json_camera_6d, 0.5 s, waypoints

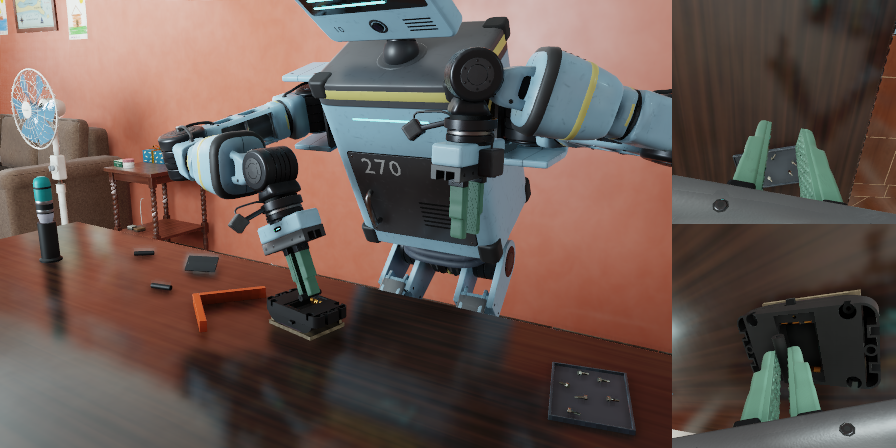R -45 105 1003, 31 95 -6, -65 25 71, 9. L 181 4 860, 0 97 25, 69 -18 70, 24. Base. Camera 414, -1 -97 -25
{"right": {"position": [-0.045, 0.105, 1.003], "rotation": [-0.692, 0.180, -0.699, -0.654, 0.253, 0.713], "gripper": 0.009}, "left": {"position": [0.181, 0.004, 0.860], "rotation": [-0.720, -0.171, 0.673, 0.694, -0.184, 0.696], "gripper": 0.024}, "base": [0.000, 0.000, 0.000]}

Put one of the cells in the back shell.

{"right": {"position": [-0.045, 0.117, 1.006], "rotation": [-0.692, 0.182, -0.698, -0.654, 0.252, 0.714], "gripper": 0.000}, "left": {"position": [0.181, 0.004, 0.860], "rotation": [-0.720, -0.171, 0.673, 0.694, -0.184, 0.696], "gripper": 0.024}, "base": [0.000, 0.000, 0.000]}
